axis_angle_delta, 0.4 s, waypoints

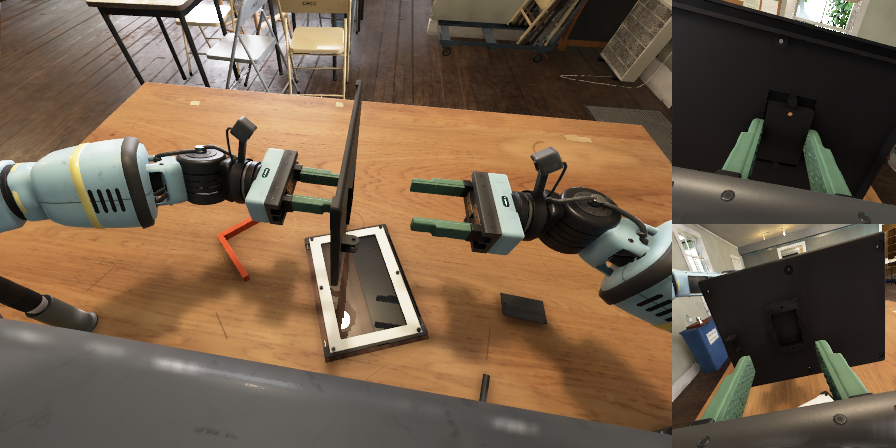R 458 -66 240, -1 100 0, 100 1 0, 63. L 462 52 239, 0 -100 -1, -100 0 -1, 41. Base. Head 9 54. Camera 181 11 554, 58 9 -81, 16 -99 0

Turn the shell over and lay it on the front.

right position: 0.0 2.8 0.0; rotation: -0.37 -0.38 -0.85 0.1
left position: -0.1 -3.0 0.2; rotation: -0.77 0.64 0.03 1.1; gripper: 3.1
base: 0.0 0.0 0.0
